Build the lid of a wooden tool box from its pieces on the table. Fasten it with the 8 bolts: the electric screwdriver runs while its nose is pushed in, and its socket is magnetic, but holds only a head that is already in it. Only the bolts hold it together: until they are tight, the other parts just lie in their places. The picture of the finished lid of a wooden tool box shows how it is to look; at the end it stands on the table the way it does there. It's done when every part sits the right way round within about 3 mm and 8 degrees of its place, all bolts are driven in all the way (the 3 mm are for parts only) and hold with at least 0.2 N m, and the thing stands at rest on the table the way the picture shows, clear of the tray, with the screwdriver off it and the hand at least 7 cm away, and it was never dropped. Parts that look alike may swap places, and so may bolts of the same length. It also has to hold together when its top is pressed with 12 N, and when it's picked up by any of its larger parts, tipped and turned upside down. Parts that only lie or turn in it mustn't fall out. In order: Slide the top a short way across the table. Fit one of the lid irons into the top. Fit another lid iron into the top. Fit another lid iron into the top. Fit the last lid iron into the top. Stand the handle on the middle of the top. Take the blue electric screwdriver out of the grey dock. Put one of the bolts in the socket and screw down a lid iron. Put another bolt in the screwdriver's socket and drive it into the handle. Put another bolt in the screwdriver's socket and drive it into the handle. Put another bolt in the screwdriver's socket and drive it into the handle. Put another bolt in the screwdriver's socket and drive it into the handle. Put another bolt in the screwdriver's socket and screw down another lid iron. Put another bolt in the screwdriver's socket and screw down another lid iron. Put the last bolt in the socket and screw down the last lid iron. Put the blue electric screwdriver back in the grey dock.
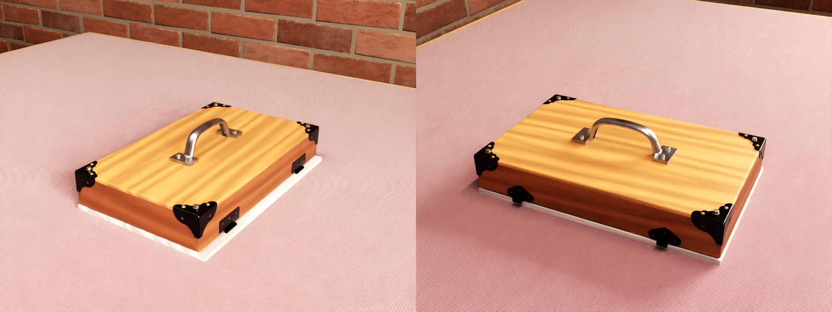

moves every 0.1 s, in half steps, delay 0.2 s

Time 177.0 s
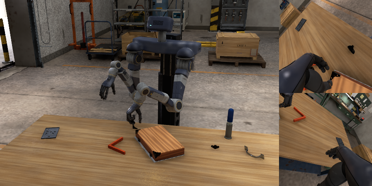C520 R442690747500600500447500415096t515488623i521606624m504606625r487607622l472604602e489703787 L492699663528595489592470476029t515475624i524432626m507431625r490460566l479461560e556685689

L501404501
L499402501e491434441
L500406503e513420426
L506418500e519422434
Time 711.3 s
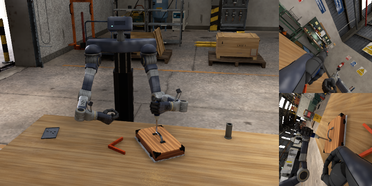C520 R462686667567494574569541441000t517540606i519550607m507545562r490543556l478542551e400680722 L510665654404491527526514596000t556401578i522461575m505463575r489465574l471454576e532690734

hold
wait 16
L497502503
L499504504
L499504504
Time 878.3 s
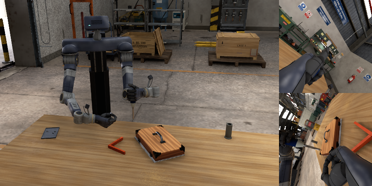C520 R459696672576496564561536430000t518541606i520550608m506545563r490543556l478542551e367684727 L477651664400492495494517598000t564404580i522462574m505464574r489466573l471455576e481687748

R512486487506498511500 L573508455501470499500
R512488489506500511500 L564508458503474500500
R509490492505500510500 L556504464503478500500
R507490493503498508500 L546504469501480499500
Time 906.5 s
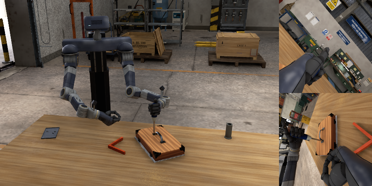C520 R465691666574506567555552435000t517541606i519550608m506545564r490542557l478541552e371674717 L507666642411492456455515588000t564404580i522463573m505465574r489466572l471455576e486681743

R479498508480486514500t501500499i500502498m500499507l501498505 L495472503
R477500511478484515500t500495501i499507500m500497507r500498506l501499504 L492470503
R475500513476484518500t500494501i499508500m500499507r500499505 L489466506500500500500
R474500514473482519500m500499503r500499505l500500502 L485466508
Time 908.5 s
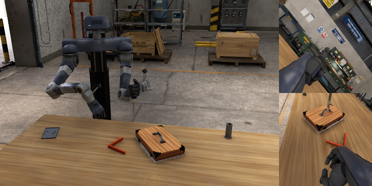C520 R430701680499593537572526436004t517533606i518561607m506544574r490540566l479539560e346667716 L474637652409487461459513590000t564404580i522463573m505465573r489466572l471455576e469689749

R442522523475478513500 L457472515500502500500
R438522522477476511500 L457472515
R430524518478472510500 L457472515500502500500
R423526514481470507500e442510550 L458472517499502501500
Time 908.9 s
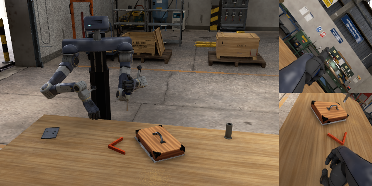C520 R417707683486597518580522444004t517533606i518561607m506544574r490540566l479539560e335669723 L464632655408487462460513591000t564404580i522463573m505465573r489466572l471455576e466690751

R420526512485468505500 L458472517
R420524509487468502500 L458472517500502500500
R422520506493466499500 L460472515500504500500r500498493
R425516500497464497500 L460474515
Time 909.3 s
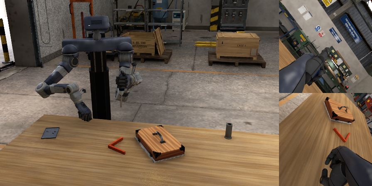C520 R399712685481598501591518462004t517533606i518561607m506544574r490540566l479539560e323672735 L455626658408485463461513591000t564404580i522463573m505465573r489466572l471455576e463690752

R426514496500464494500 L463476515499502501500
R427512494501464493500 L464476513
R427510494501464493500e478486518 L467478510500502500500
R429510493502466491500 L468478512500502500500i500499494
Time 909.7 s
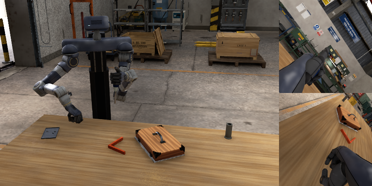C520 R383716684485599495598514487004t517533606i518561607m506544574r490540566l479539560e316672744 L447621660408484465463513592000t564404580i522463573m505465573r489467572l471455576e460690752

R433510491504466490500 L472480513
R437506489506466487500 L474482514
R441504488508468488500 L477482511500502500500
R447504487508468488500 L478484510
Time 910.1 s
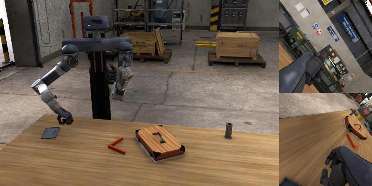C520 R366718681497600496599504516004t517533606i518561607m506544574r490540566l479539560e313669745 L439616663407483466464513592000t564404580i522463573m505465573r489467572l471455576e457689752

R451504489506472487500 L481484510
R457502491505476488500 L482486511499500501500e484496499
R463502494505478491500 L484486509
R468500493505482494500 L488488508500502500500
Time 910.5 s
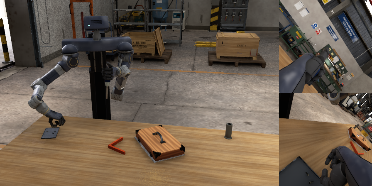C520 R357719679505600501594495534004t517533606i518561607m506544574r490540566l479539560e315666739 L435614664407482467464513593000t564404580i522463573m505465573r489467572l471455576e455688752

R476500494504486496500 L489490506
R483500495503488494500 L492492506
R489500498501492496500 L493492507
hold
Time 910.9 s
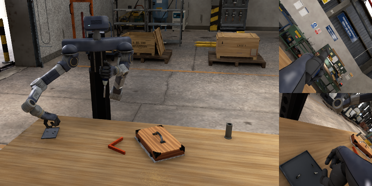C520 R352720677511599505589488544004t517533606i518561607m506544574r490540566l479539560e317663734 L432612665407482467465512593000t564404580i522463573m505465573r489467572l471455576e453688752

R500498503 L499496504
hold
hold
hold
hold
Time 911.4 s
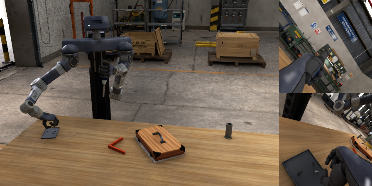C520 R351720677511599505588488545004t517533606i518561607m506544574r490540566l479539560e318663733 L431612665407482467465512593000t564404580i522463573m505465573r489467572l471455576e453687752

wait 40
R500498503500498500500
R500506503500494500500e506490487
R503514503500488500500
R504520504500484500500
R504526504499480501500
R504526504499480501500
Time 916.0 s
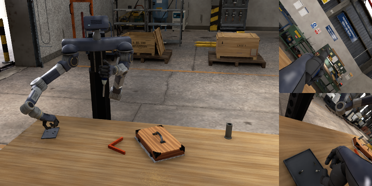C520 R351722677511599506585488551004t517533606i518561607m506544574r490540566l479539560e320662730 L431612665407482467465512593000t564404580i522463573m505465573r489467572l471455576e453687752

R504524504500482500500
R502520504500488500500
R500520503500492500500
R500518503
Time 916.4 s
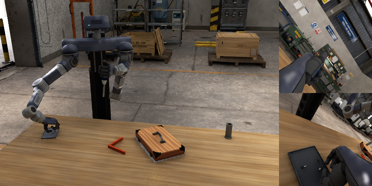C520 R351728677510599508577488562004t517533606i518561607m506544574r490540566l479539560e324662726 L431612665407482467465512593000t564404580i522463573m505465573r489467572l471455576e453687752

R503514503
R502508504
hold
hold
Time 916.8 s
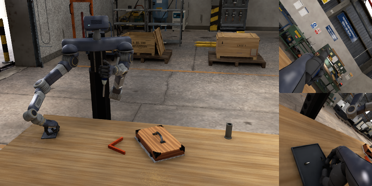C520 R351732677510599508576488564004t517533606i518561607m506544574r490540566l479539560e326663725 L431612665407482467465512593000t564404580i522463573m505465573r489467572l471455576e453687752

Rt501500501
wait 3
R502502504
Rt501500502
Rt500504501i500495500
hold
R503504503
R503502503i500495500
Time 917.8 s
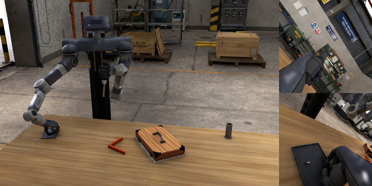C520 R351732677509599508576488564000t517537606i518557608m506543574r490540566l479539560e326663725 L431612665407482467465512593000t564404580i522463573m505465573r489467572l471455576e453687752

Rt500500501
Rt500501501i501495500
hold
R502502504t500500501i500500501
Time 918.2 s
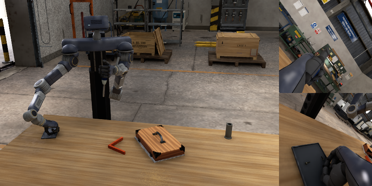C520 R351732677509599508576488564000t517539606i519553608m506543574r490540566l479539560e326663725 L431612665407482467465512593000t564404580i522463573m505465573r489467572l471455576e453687752

R502504504t500501500i500498499l500500499
Rt501503498i501496497m500500497r500500497l500500498
Rl501500497
Rm500500497r500500497
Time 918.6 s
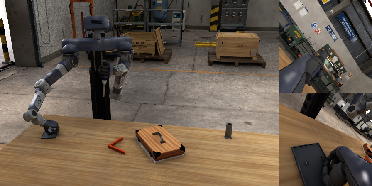C520 R351732677509599508576488564000t517539606i519552608m506544573r490540565l479539559e326663725 L431612665407482467465512593000t564404580i522463573m505465573r489467572l471455576e453687752

Ri500497499m500500497r500500497l501501497
Rm500500497
Rm500500497r500500497l500500498
Rm500500497r500501498l500501498
